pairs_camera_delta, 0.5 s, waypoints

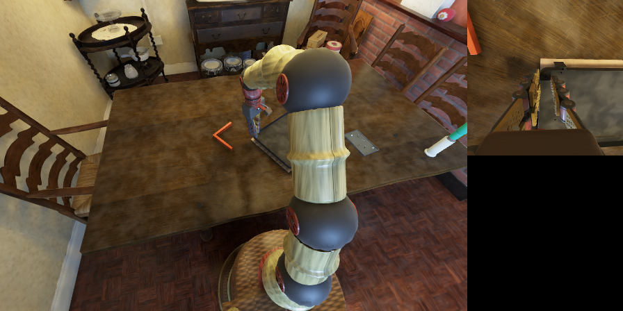R 104 -118 904, 14 58 80, 70 -63 33, 18. Base. Camera 1514, 0 -57 -82

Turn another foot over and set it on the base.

position x=+3 y=+11 z=+7 rotation rx=-0.5 ry=-0.5 rz=-0.8 grip=-7 | base forward=+0 left=+0 turn_left=+0.0
